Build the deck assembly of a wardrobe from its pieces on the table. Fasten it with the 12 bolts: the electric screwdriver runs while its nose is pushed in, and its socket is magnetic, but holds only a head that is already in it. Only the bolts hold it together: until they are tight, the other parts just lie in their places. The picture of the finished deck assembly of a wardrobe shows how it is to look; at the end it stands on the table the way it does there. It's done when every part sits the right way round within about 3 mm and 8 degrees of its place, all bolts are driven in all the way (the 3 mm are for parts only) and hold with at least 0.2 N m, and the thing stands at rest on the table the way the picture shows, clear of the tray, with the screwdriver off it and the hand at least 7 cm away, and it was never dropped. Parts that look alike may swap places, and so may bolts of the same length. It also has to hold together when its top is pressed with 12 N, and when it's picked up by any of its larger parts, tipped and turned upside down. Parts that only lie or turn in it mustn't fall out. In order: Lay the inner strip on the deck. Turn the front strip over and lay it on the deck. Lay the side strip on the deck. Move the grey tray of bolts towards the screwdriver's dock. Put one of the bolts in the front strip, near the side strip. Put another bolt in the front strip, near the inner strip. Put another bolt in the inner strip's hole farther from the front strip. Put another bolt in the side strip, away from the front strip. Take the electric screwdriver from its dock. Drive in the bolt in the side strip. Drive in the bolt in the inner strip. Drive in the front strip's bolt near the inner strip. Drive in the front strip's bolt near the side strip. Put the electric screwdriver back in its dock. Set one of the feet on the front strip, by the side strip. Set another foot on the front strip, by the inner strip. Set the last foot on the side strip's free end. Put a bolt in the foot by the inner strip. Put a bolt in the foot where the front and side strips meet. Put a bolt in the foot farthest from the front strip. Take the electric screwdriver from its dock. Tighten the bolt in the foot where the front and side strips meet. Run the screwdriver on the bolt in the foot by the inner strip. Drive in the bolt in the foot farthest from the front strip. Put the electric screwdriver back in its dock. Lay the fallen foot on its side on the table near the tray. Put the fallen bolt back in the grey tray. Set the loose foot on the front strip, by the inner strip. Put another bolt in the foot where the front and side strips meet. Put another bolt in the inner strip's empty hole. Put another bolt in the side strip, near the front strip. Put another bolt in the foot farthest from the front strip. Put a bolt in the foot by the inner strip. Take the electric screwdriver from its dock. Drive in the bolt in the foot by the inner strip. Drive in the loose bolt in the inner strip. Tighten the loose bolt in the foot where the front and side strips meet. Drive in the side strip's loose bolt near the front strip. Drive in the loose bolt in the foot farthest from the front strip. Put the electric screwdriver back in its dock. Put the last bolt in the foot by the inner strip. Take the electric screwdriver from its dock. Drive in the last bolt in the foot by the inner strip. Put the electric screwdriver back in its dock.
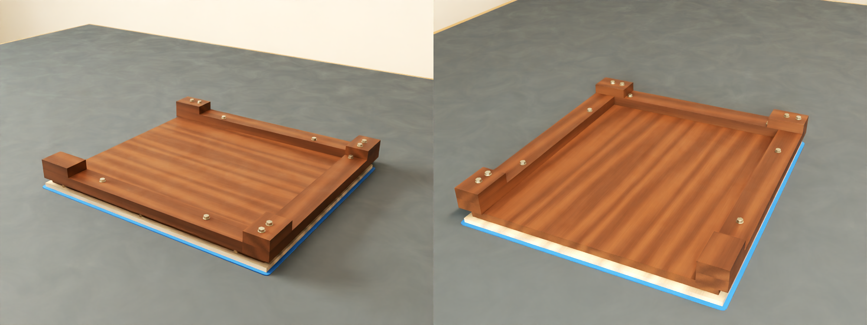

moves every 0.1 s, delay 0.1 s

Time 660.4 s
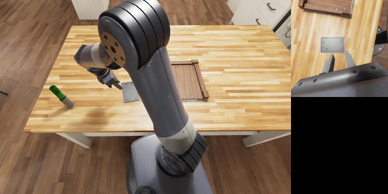C559 R464639354534593512551493414038e497534303

R448486494495486505503
R450487493495485506500
R449487493495484506504
R449488492495484506500
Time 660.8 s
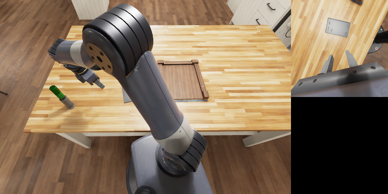C559 R444634351525596512568491427045e491537302

R447489490494484506503
R448489490494483506500
R449490492495482507504
R448490492495481507500
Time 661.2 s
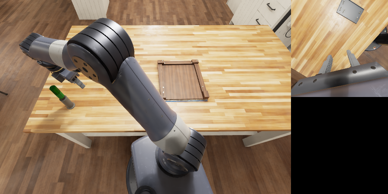C559 R420629347514599508585492447052e483542302

R448490492494481506500
R453491493495483506500
R460493494496485506500
R471495495497488504500
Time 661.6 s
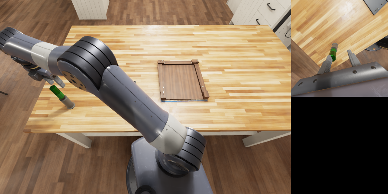C559 R399625344504600503596497472052e472552304

R481497497498492503500
R492499499
R498499500500499501500
hold
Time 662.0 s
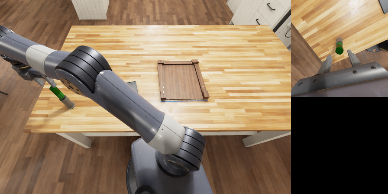C559 R391624343500600500598500482052e467559305

hold
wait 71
R502500499500498500497
R502503499500494500500
R501507500500489500500
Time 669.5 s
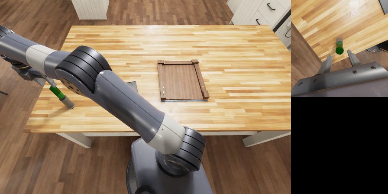C559 R391624343500600500599500484049e467559305

R501513501499483500500
R501518501499481500500
R501521500500484500500
R501524499500489500503
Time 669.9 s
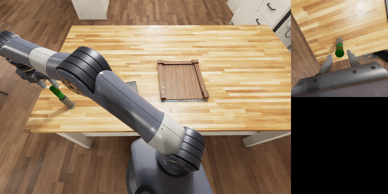C559 R391630343500600500600500506049e466560306

R501524500
R502525501500499500497
R502526500
R501522500
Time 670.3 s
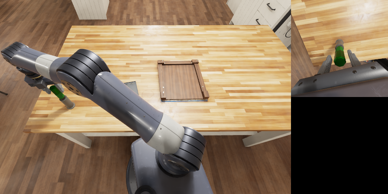C559 R391641343500600499599500516049e465563307

R501514500
R501508500
hold
R501499500500500500460
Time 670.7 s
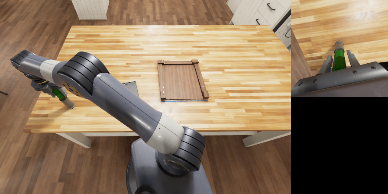C559 R391649343500600499599500516048e464565307

R501498500500500500460
R501499499500500501460
R501499499500500501465
hold
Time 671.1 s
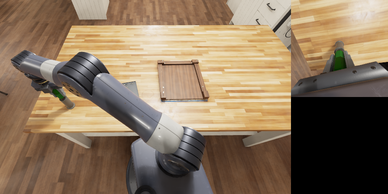C559 R391649344500600499599500516030e464565307

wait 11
R502496499
R502491499
R502483499
R501475500
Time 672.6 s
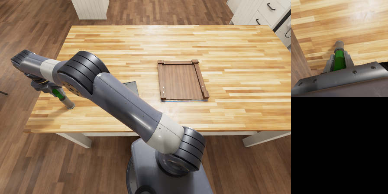C559 R392647343500600499599500516030e464564307

R501468500
R502462500
R502462500
R503464501
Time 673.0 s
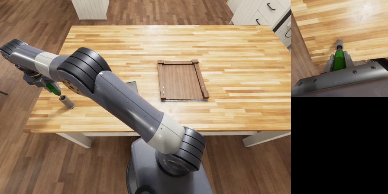C559 R392633344500600499599500516030e467560306

R509469504
R516475509
R526485514
R536493519
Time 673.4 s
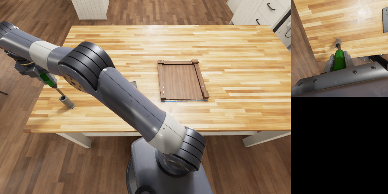C559 R395622346499600499599501516030e470557306

R541498522
R544500525
R546501527
R546500526501500499500
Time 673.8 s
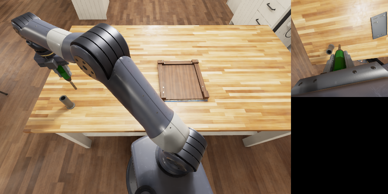C559 R414621357499600499599501516030e484545310

R547501525
R546502523
R545502522
R543501523
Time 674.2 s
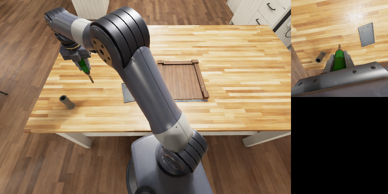C559 R432622367500600500599500516030e491541311

R543501524
R545500525
R545500524
R544500524
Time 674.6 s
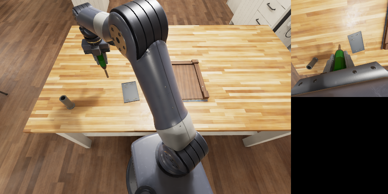C559 R450624378500600500599500516030e500538315

R544501526
R546502528
R547502528
R548502528
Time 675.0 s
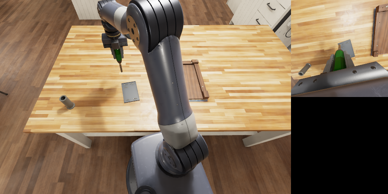C559 R469625390500600500599500516030e508538320

R546501526
R545501526
R544500525
R544500524
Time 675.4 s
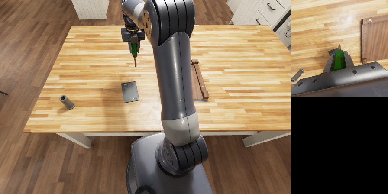C559 R490626402499600500599501516030e515540326

R545500525500500499500
R543500526
R544501526
R547502524
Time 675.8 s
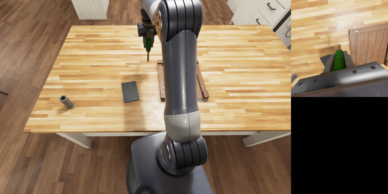C559 R511627415500600500599500516030e525547336

R545502521
R538502518
R528501514
R517501509
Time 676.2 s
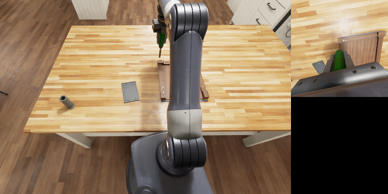C559 R527628424500600500599500516030e531552341

R508500504
hold
R501498499
hold
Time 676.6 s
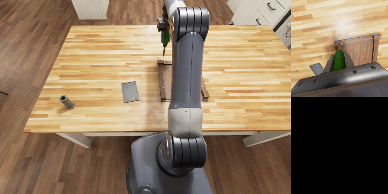C559 R532629427500600500599500516030e533555343

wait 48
R500500499
R500503499
R500506499
R500510499
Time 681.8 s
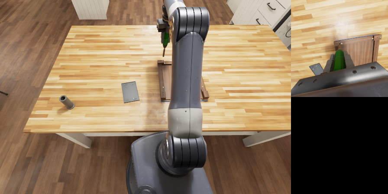C559 R532630427500600500599500516030e533555343

R500511498
R500511497499500500500
R500508498
R500505500
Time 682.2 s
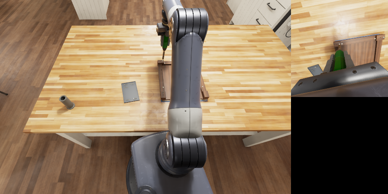C559 R532636426500600499599500516030e533556344

R500501500
hold
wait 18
R500501499
R500504499
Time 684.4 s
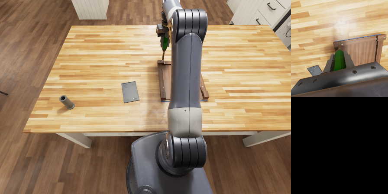C559 R532637426500600499599500516030e533557345

R500507499
R500507499
R500508499
R500507499500501501500
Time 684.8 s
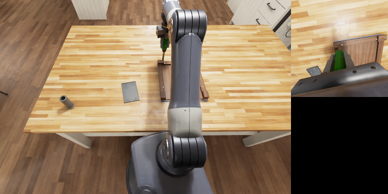C559 R532639427501600499599499516030e532557345

hold
hold
hold
hold
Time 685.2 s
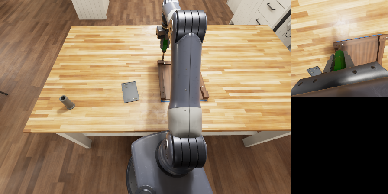C559 R532640427500600499599500515030e533558346

hold
R500504499
hold
hold
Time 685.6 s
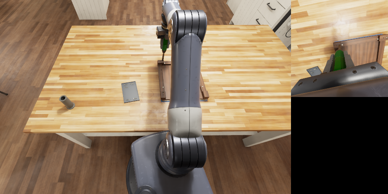C559 R532640427500600499599500515030e533558346

hold
hold
hold
hold
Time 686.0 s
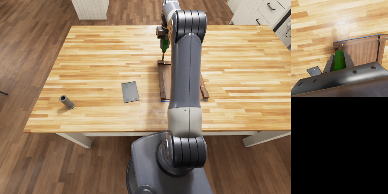C559 R532640427500600499599500515030e533558346

R500504499
hold
hold
hold
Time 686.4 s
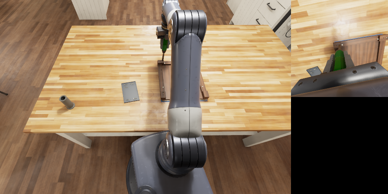C559 R532640427500600499599500515030e533558346

hold
hold
R500504499
hold
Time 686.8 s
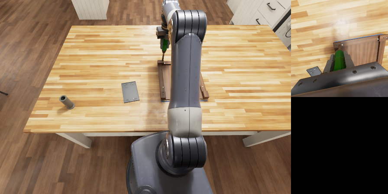C559 R532640427500600499599500515030e533558346

hold
hold
hold
hold
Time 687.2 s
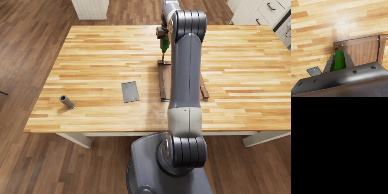C559 R532640427500600499599500515030e533558346

hold
R500504499
R500505499
R500505499
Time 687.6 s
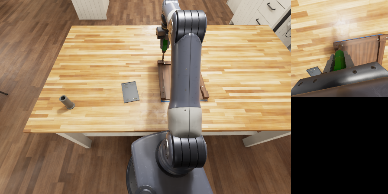C559 R532640427500600499599500515030e533558346

R500505499
R500505499
R500505499
R500505499
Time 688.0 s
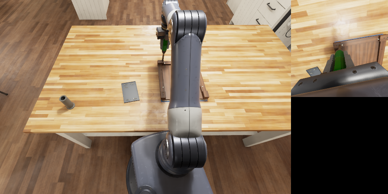C559 R532641427500600499599500515030e533558346

R500506499
hold
hold
hold
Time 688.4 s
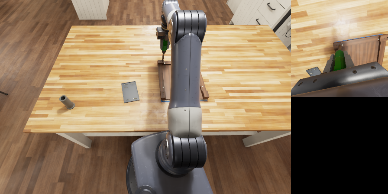C559 R532641427500600499599500515030e533558346

hold
R500506499
hold
hold
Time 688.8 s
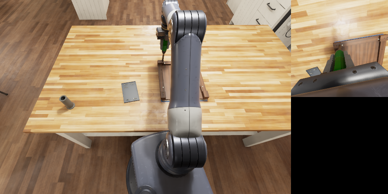C559 R532641427500600499599500515030e533558346

hold
hold
R500506499
hold
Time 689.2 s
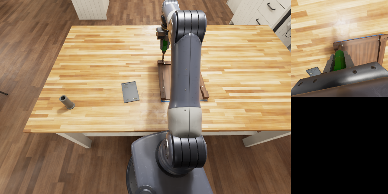C559 R532641427500600499599500515030e533558346

hold
hold
R500506499
hold
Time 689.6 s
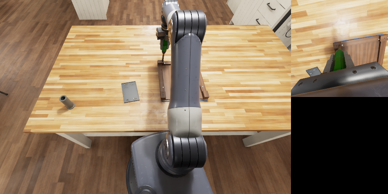C559 R532641427500600499599500515030e533558346

hold
hold
hold
hold
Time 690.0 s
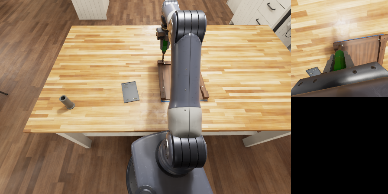C559 R532642427500600499599500516030e533558346

hold
hold
hold
hold
